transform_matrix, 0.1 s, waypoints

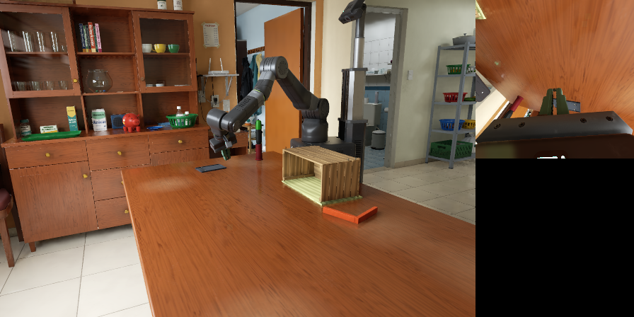R 571 296 885, -16 -52 -84, 90 27 -34, 6. Base. Camera 626 1699 1210, -7 -97 -23, -100 8 -3
matrix: -0.402 0.902 -0.159 0.571 0.811 0.270 -0.518 0.296 -0.425 -0.337 -0.840 0.885; gripper: 0.006
base: 0.000 0.000 0.000

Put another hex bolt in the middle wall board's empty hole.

matrix: -0.464 0.873 -0.152 0.558 0.804 0.343 -0.486 0.321 -0.372 -0.347 -0.861 0.891; gripper: 0.000
